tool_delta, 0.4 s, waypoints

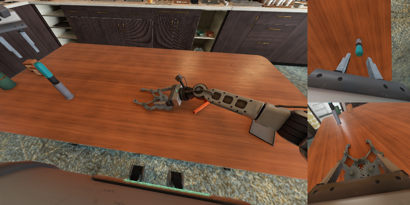R 35 428 376, -82 49 31, 36 1 93, 103. L -517 201 420, -1 100 0, -58 -1 -81, 48. Base. Head 8 52. Camera 1243, 0 79 62, 100 0 0

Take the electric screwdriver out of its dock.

R500499500 L496505508500500500500 B500500500 E500500
